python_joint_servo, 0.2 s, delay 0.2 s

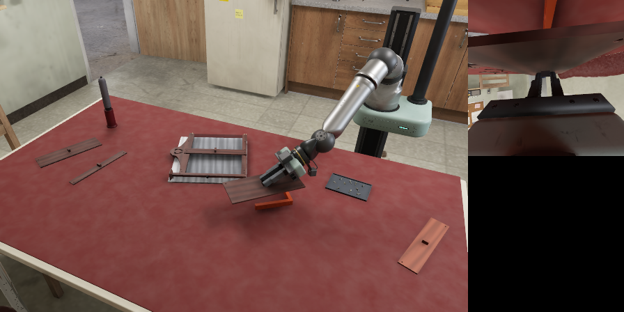R joints 3 61 -17 66 -77 21 -71, 821 -278 873, 60 -63 -50, 72 69 0, 17. Torso joints 455. Base. Camera 1682 5 1616, -74 -34 -58, -42 91 0
arm.servo_j([0.053, 1.061, -0.300, 1.153, -1.345, 0.363, -1.248])
arm.gripper.move(0.017)
torso.move(0.455)
base.move(0.000, 0.000, 0.000)

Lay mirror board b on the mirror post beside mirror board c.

arm.servo_j([0.156, 1.058, -0.310, 1.149, -1.295, 0.382, -1.282])
arm.gripper.move(0.000)
